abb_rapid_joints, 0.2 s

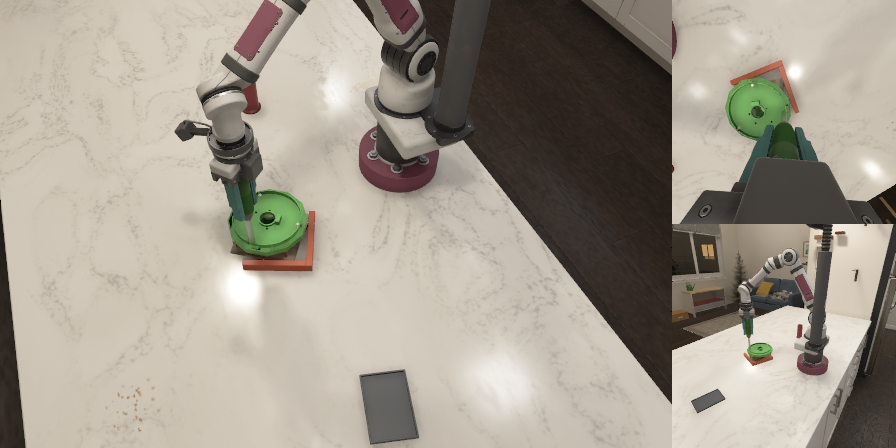R joints -17 23 106 -16 59 -129, 363 111 155, -1 -1 -100, 76 65 -1, 30. Camera 464 763 943, -23 -56 -80, -92 39 -1
MoveAbsJ [-17.1,23.2,106.5,-15.9,59.1,-128.9], vmax, fine, tool0;
g_MoveTo 29.8;

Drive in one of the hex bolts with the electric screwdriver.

MoveAbsJ [-17.1,23.1,106.7,-15.8,58.8,-128.8], vmax, fine, tool0;
g_MoveTo 0.0;
